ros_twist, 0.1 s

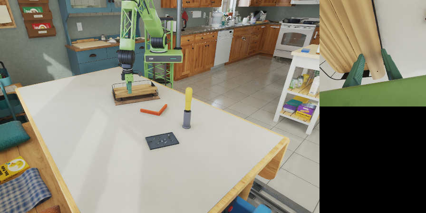R 749 -187 78, -8 -3 -100, 94 33 -9, 44. Base. Camera 1962 43 600, -89 -2 -47, -2 100 -1

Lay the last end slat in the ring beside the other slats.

twist: {linear: {x: 0.002, y: 0.003, z: -0.077}, angular: {x: 0.00, y: 0.00, z: 0.00}}
gripper: {position: 0.034}
cmd_vel: {linear: {x: 0.000, y: 0.000}, angular: {z: 0.00}}
